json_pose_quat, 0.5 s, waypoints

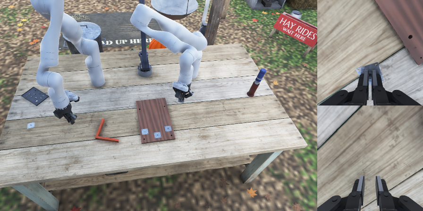R 425 -458 847, 0 1 -100, 64 77 1, 18. L 340 189 848, 0 0 -100, -60 -80 0, 4. Camera 1171 -114 1844, -61 12 -78, 15 99 3
{"right": {"position": [0.425, -0.458, 0.847], "rotation": [0.000, -0.342, -0.940, -0.004], "gripper": 0.018}, "left": {"position": [0.340, 0.189, 0.848], "rotation": [0.000, -0.949, 0.316, 0.000], "gripper": 0.004}}

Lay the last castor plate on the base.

{"right": {"position": [0.401, -0.578, 0.849], "rotation": [0.001, -0.507, -0.862, -0.001]}, "left": {"position": [0.301, 0.092, 0.844], "rotation": [-0.001, -0.983, 0.184, -0.001], "gripper": 0.000}}
